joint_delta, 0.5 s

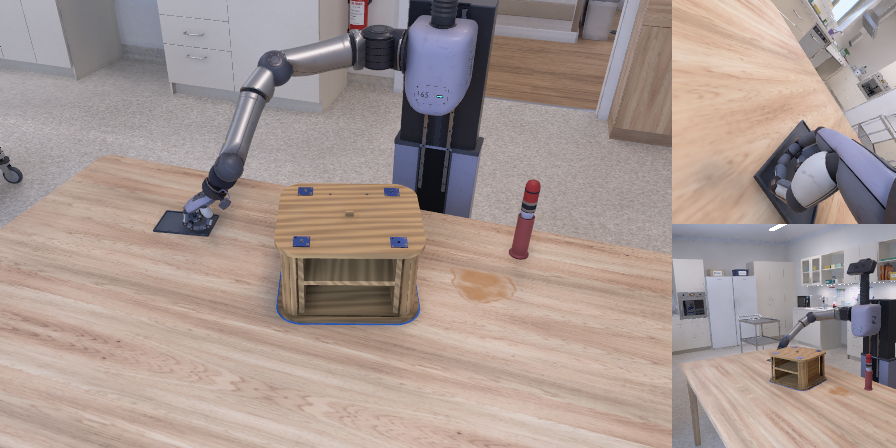R joints 84 60 54 65 -117 -51 101, 504 -500 7, -2 5 -100, 29 -95 -5, 0, tips 15 34 90, 16 45 91, 6 37 53, -9 36 47. Torso joints 779. Base. Camera 1632 247 912, -79 -26 -56, -32 95 1

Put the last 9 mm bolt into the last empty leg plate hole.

R530519499528496478491500t500501499i500499499m500500503r500499503
